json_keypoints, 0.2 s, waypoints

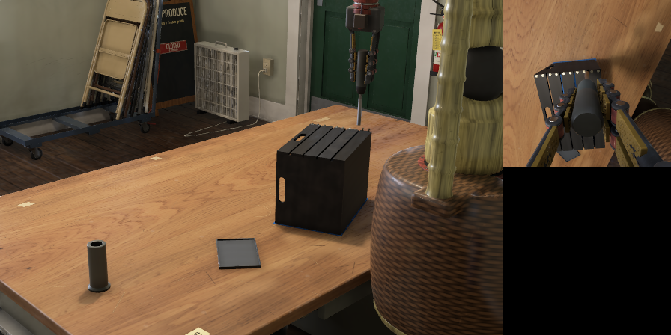R 509 -275 357, -1 0 -100, -94 -34 1, 30. Base. Camera -644 1264 778, 67 -66 -34, -70 -72 1
{"arm": {"points": [509.9, -274.8, 477.2, 532.7, -266.2, 357.1, 485.7, -283.4, 357.3]}, "base": [0.0, 0.0, 0.000]}

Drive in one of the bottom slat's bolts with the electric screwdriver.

{"arm": {"points": [499.7, -280.6, 477.4, 515.6, -274.9, 357.3, 482.6, -287.0, 357.5]}}
